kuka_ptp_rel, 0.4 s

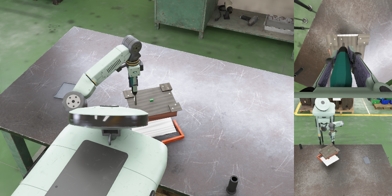R joints -72 116 67 91 62 110 -155, 662 157 337, 0 -1 -100, 81 59 -1, 27. Torso joints 616. Base. Camera -468 -399 1448, 67 29 -69, 39 -92 -1

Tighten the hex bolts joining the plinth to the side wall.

GRIP(0.0)
